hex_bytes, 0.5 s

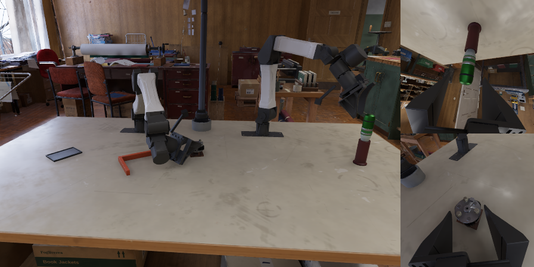R -27 421 1040, 67 53 52, 62 -1 -78, 70. L 576 288 995, 47 71 -52, 73 2 69, 70. Camera 476, 0 35 94, 100 0 0

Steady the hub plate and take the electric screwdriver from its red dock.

7FF80D8498057E282011F800800800800800800113
